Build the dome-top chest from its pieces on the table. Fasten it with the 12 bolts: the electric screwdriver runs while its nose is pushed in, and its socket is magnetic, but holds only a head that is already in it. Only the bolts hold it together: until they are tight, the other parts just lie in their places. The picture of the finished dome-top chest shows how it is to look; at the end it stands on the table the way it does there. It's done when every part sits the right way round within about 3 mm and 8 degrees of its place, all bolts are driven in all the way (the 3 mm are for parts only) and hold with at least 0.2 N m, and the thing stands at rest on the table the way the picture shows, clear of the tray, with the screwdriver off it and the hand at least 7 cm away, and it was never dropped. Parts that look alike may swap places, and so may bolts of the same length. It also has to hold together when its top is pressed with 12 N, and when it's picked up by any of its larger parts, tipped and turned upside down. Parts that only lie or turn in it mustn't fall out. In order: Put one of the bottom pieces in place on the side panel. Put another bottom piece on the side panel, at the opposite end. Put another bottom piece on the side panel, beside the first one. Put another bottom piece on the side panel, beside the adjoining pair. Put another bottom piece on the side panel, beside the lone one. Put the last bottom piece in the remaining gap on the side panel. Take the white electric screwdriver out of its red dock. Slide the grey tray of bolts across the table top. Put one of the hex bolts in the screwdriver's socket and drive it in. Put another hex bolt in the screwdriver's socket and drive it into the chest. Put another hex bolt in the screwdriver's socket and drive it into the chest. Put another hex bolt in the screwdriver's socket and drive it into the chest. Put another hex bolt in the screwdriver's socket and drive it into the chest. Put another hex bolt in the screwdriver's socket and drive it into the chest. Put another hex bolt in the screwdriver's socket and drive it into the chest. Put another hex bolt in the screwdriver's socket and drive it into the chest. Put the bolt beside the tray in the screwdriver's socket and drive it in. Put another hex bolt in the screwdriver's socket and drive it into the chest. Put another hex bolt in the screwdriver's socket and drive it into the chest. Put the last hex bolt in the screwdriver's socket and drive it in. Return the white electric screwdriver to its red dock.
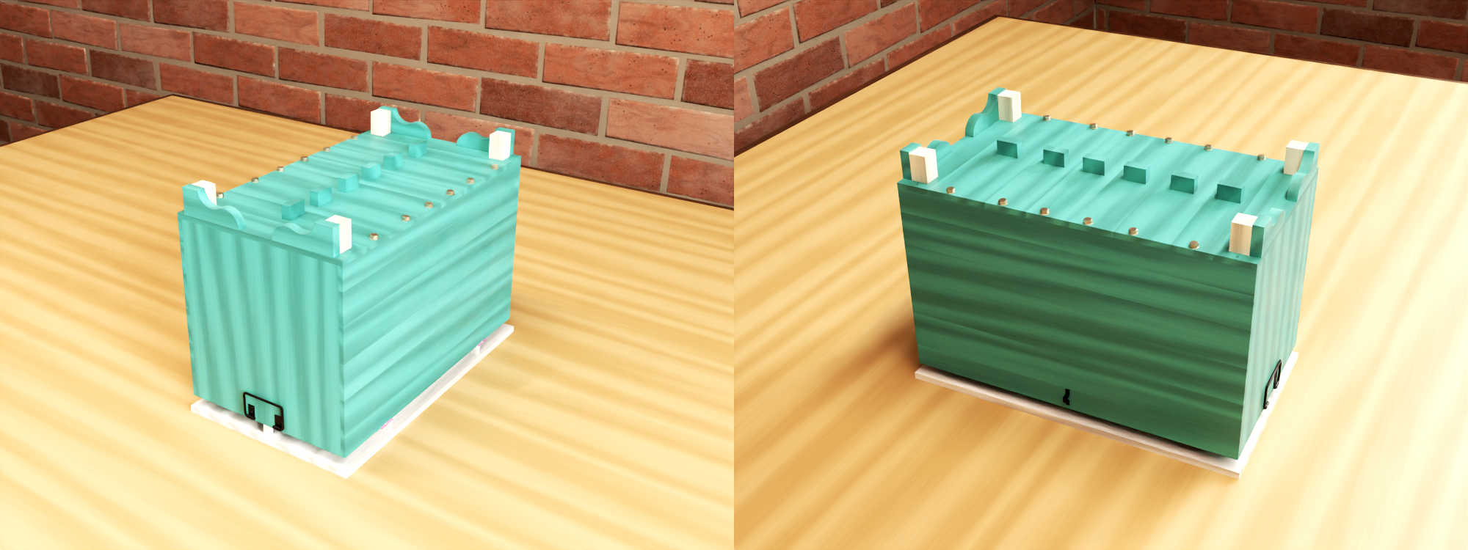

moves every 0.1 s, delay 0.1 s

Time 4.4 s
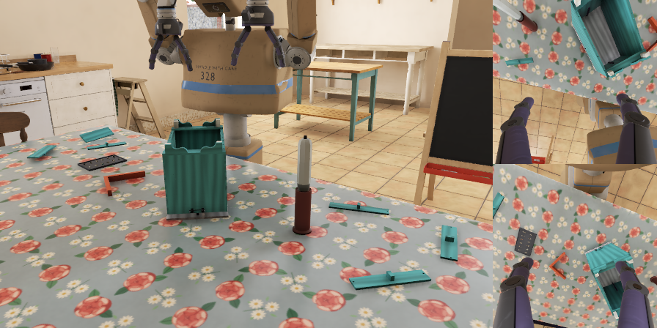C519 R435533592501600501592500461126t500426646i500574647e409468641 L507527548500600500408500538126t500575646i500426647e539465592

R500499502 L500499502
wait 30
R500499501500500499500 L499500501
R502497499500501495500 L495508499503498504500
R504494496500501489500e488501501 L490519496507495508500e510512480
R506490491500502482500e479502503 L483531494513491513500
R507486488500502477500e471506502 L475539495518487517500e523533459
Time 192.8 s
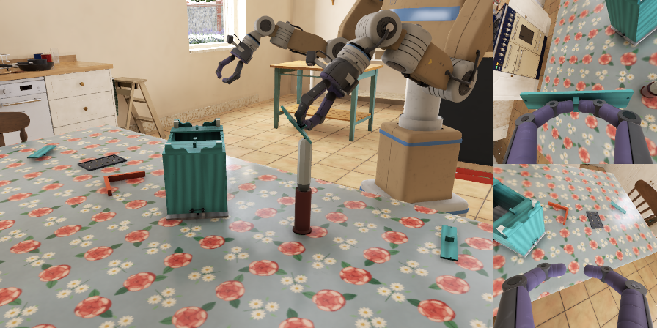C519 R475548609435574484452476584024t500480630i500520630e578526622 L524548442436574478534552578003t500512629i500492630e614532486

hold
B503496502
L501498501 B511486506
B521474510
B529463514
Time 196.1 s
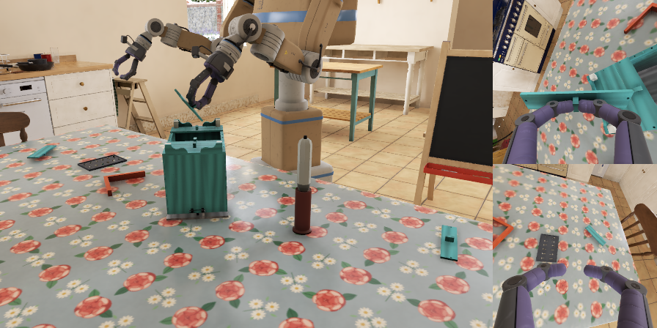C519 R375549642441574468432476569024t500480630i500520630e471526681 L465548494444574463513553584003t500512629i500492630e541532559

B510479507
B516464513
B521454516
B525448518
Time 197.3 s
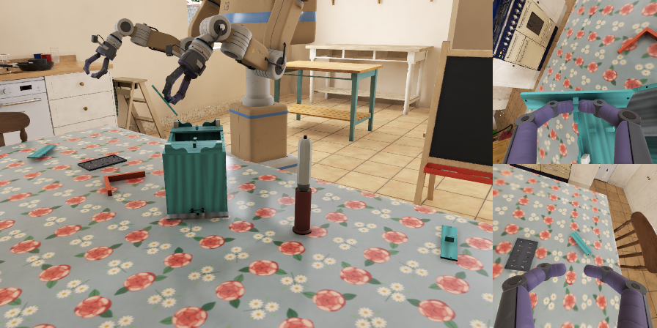C519 R345548651444574463426475563024t500480630i500520630e437526698 L447548511447574458505552585003t500512629i500492630e517532583

hold
hold
hold
hold
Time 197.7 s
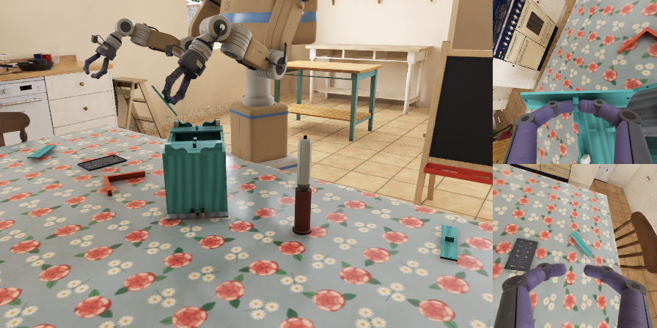C519 R345548651444574463426476563024t500480630i500520630e437526698 L447548511447574458506552585003t500512629i500492630e517532582

hold
hold
hold
hold
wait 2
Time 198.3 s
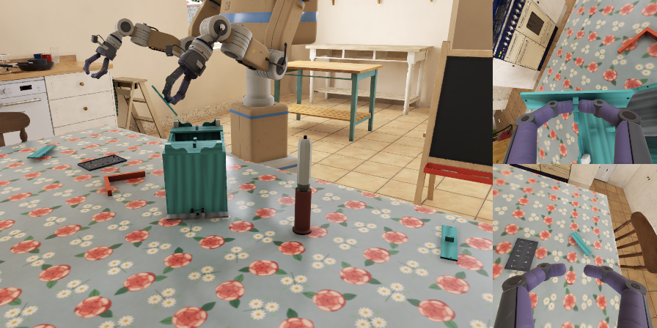C519 R345548651444574463426476563024t500480630i500520630e437526698 L447548511447574458506552585003t500512629i500492630e517532582

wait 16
L501499501501499500500
L501501501506496501500
L502503502511492501500
L503505503518486501500
L506508504523481501500
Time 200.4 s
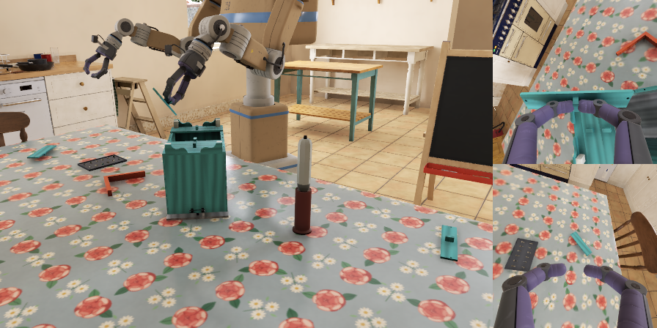C519 R345548651444574463426476563024t500480630i500520630e437526698 L447549511448576461501546589003t500512629i500492630e514531583

L507509506525479500500
L509509506524478499500
L509508507524476498500
L510509507523476497500
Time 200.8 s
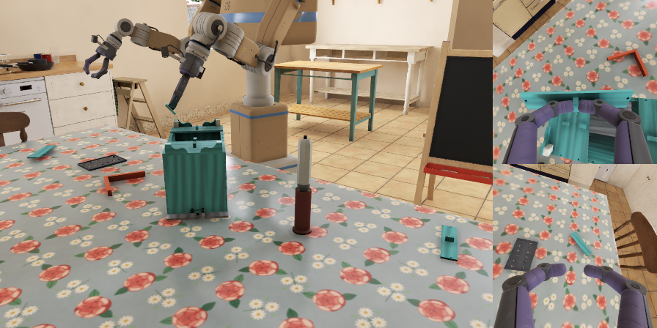C519 R345548651444574463426476563024t500480630i500520630e437526698 L450554514458588477470510595003t500512629i500492630e507527581

L510509508523475495500
L510509508522475493500
L511509509521475492500
L511509509520475492500
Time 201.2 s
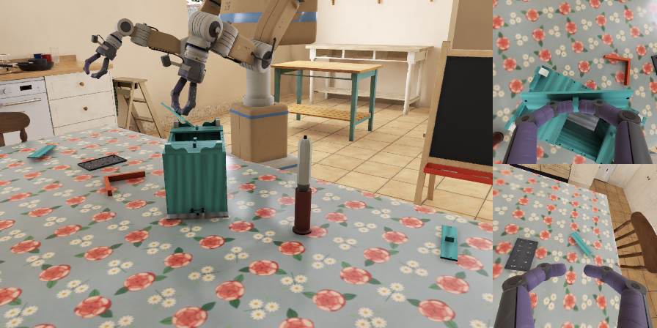C519 R345548651444574463426476563024t500480630i500520630e437526698 L454559517469595494438485577003t500512629i500492630e506524575

L511510509519474490500
L511509508518474489500
L511509508517473487500
L510509508517474486500
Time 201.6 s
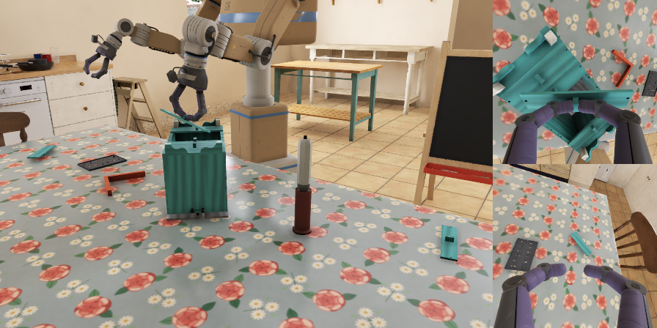C519 R345548651444574463426476563024t500480630i500520630e437526698 L459563521481598511413478544003t500512629i500492630e505521570

L509510508516474485500
L508510507514475485500
L507509505511477484500
L505508504509481486500
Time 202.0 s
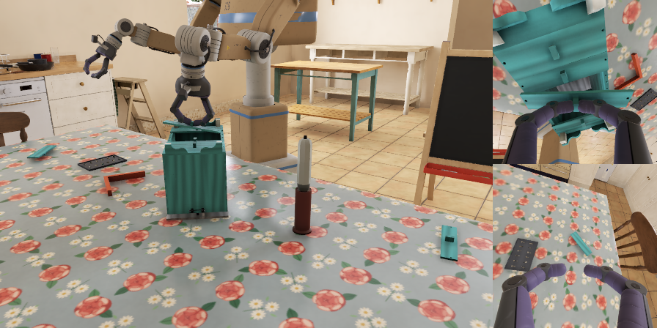C519 R345548651444574463426476563024t500480630i500520630e437526698 L462568524493596527401490510003t500512629i500492630e504516564

L503510503505488492500
L501512502502496497500
L501508502
hold
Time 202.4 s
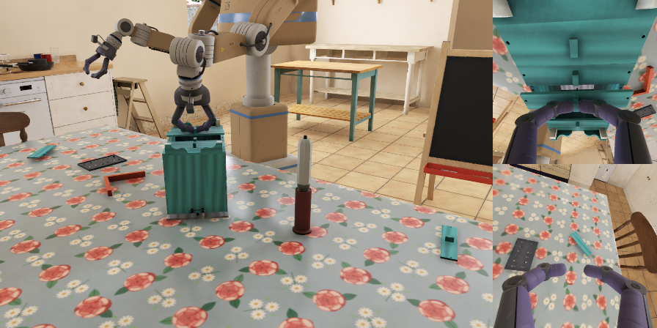C519 R345548651444574463426476563024t500480630i500520630e437526698 L463573525500594535400503491003t500512629i500492630e501511560

hold
hold
hold
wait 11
L501499502499499500500t500496498
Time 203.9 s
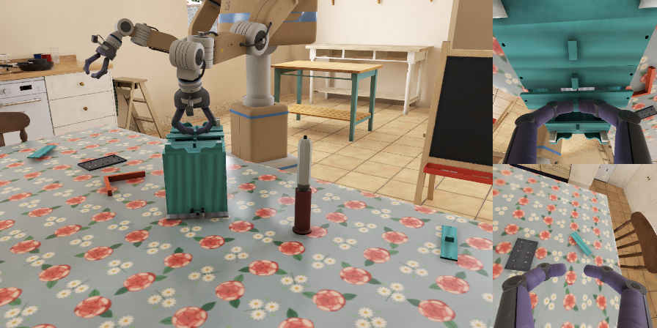C519 R345548651444574463426476563024t500480630i500520630e437526698 L463573525500594535400503492003t500512629i500492630e501511560

L501501502498499500500
L501502503i500506497
L501501502499500501500t500497498
L501500502
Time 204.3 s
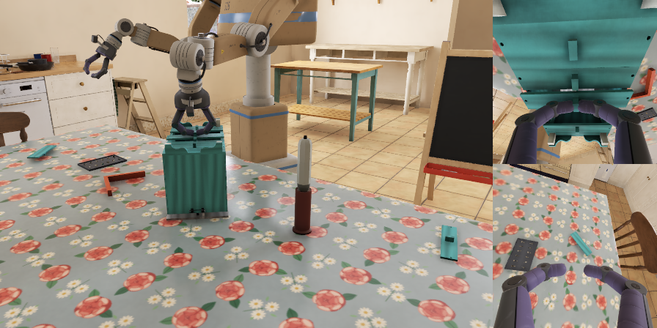C519 R345548651444574463426476563024t500480630i500520630e437526698 L463575525499594533400503491003t500512629i500492630e501512561

hold
Li500505497
hold
Lt500497499
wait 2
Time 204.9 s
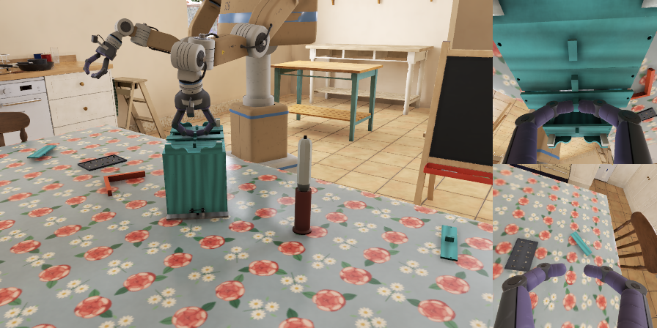C519 R345548651444574463426476563024t500480630i500520630e437526698 L463575525499594533400502491003t500512630i500492630e502512561

hold
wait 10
L502499502
L502500502499500500500
L501500502
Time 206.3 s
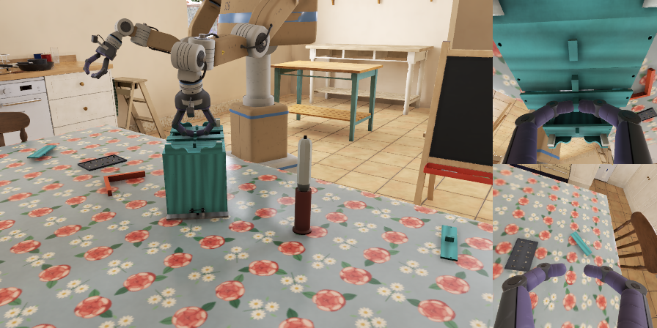C519 R345548651444574463426476563024t500480630i500520630e437526698 L463575525499595532400502491003t500512630i500492630e502513561

L500500502
L500500501
L501500501t500496498i500505498
L502500501
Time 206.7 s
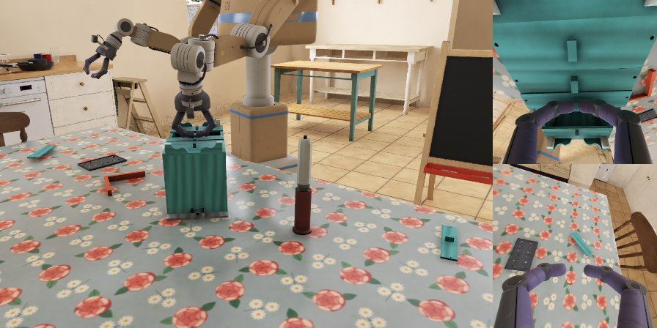C519 R345548651444574463426476563024t500480630i500520630e437526698 L463576525499595532400502491002t500511630i500493630e502513561

L502500502i500506498
L501501502i500506497
L501498502
hold
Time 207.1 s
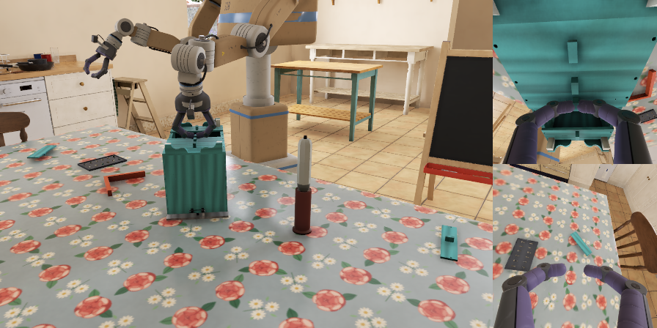C519 R345548651444574463426476563024t500480630i500520630e437526698 L463576525499595532400502491002t500511629i500492630e502513561

hold
hold
hold
hold
